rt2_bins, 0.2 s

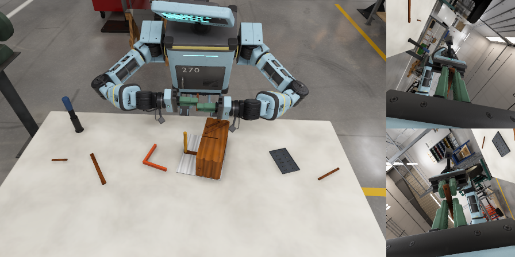R 480 -10 1156, 0 100 0, -34 0 -94, 11. L 504 10 1147, 0 -100 0, 34 0 94, 11. Base. Camera 1284 26 1823, -70 -4 -71, -5 100 0

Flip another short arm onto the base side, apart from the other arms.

0 128 128 128 128 128 128 235 128 128 128 128 128 128 235 128 128 128
